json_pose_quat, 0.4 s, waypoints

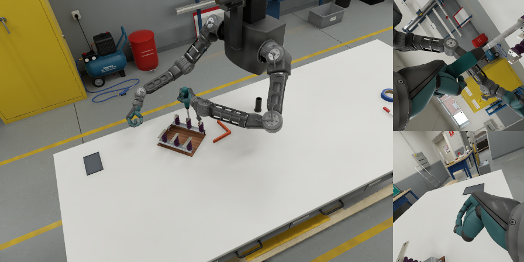R 705 -186 113, 9 85 -52, 99 -14 -5, 0, tips 18 39 106, 19 50 107, 7 44 70, -10 40 62. L 473 -89 290, 63 -77 -3, 77 63 4, 0, tips 36 -63 103, 20 -36 69, 5 -35 69, -9 -32 62. Base. Camera 1079 1095 1340, -36 -60 -71, -81 59 -8
{"right": {"position": [0.705, -0.186, 0.113], "rotation": [0.337, -0.667, -0.563, -0.354], "gripper": 0.000, "thumb": [0.018, 0.039, 0.106], "index": [0.019, 0.050, 0.107], "middle": [0.007, 0.044, 0.070], "ring": [-0.010, 0.040, 0.062]}, "left": {"position": [0.473, -0.089, 0.290], "rotation": [0.635, 0.321, 0.642, -0.285], "gripper": 0.000, "thumb": [0.036, -0.063, 0.103], "index": [0.020, -0.036, 0.069], "middle": [0.005, -0.035, 0.069], "ring": [-0.009, -0.032, 0.062]}, "base": [0.000, 0.000, 0.000]}

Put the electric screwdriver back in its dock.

{"right": {"position": [0.706, -0.186, 0.113], "rotation": [0.337, -0.667, -0.564, -0.352], "thumb": [0.018, 0.040, 0.105], "index": [0.020, 0.048, 0.106], "ring": [-0.010, 0.040, 0.063]}, "left": {"position": [0.474, -0.088, 0.293], "rotation": [0.634, 0.321, 0.644, -0.285], "thumb": [0.034, -0.065, 0.102], "index": [0.021, -0.044, 0.057], "middle": [0.005, -0.046, 0.059], "ring": [-0.010, -0.041, 0.054]}}
